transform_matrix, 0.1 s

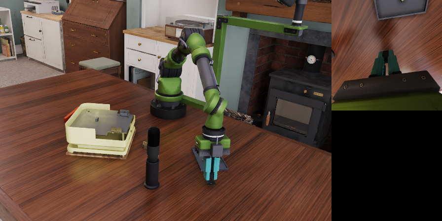R 334 456 800, 8 10 -99, -79 61 0, 13. Camera 1057 870 1362, -70 -59 -40, -66 75 5
matrix: -0.607 -0.790 0.084 0.334 -0.783 0.613 0.105 0.456 -0.134 -0.002 -0.991 0.800; gripper: 0.013

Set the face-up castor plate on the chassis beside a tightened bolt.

matrix: -0.689 -0.720 0.078 0.339 -0.714 0.694 0.093 0.441 -0.121 0.008 -0.993 0.835; gripper: 0.000
